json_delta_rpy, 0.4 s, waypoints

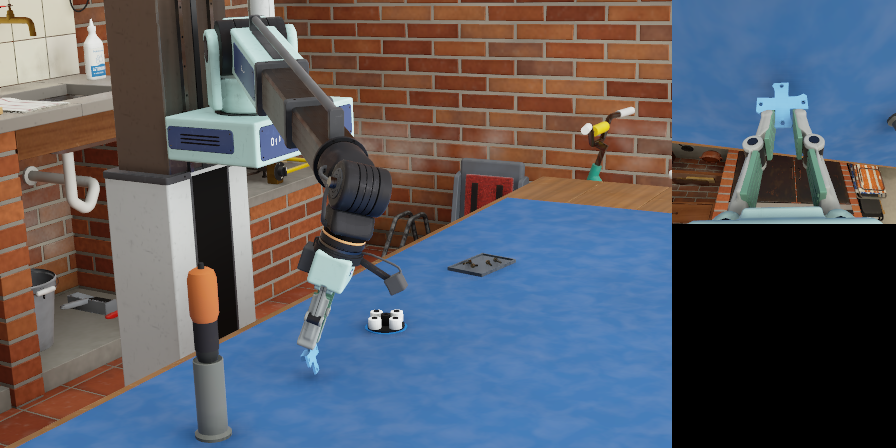R 578 -577 827, -32 -13 -94, 36 -93 0, 18. Base. Camera 1461 -1806 1379, -54 80 -25, 83 55 -4

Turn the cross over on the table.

{"arm": {"position": {"x": 14.3, "y": 5.5, "z": -10.6}, "rotation": {"roll": -12.2, "pitch": 29.2, "yaw": -3.6}, "grip": 0.10}}
